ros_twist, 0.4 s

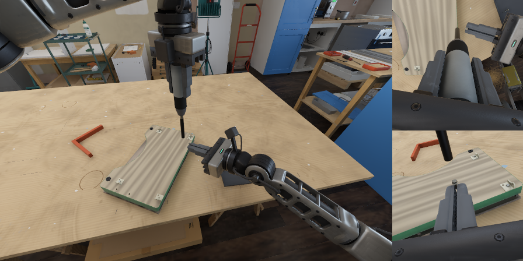R 448 40 107, 48 85 -22, 87 -49 2, 2. L 465 70 301, 0 0 -100, -50 -86 0, 32. Base. Head 4 42. Camera 124 6 475, 74 5 -67, 7 -100 0

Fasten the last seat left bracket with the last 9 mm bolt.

right_twist: {linear: {x: 0.008, y: 0.017, z: 0.003}, angular: {x: 0.03, y: 0.02, z: -0.02}}
right_gripper: {position: 0.000}
left_twist: {linear: {x: 0.000, y: 0.000, z: 0.000}, angular: {x: 0.00, y: 0.00, z: 0.00}}
left_gripper: {position: 0.000}
cmd_vel: {linear: {x: 0.000, y: 0.000}, angular: {z: 0.000}}
head: {pan: 0.00, tilt: 0.00}
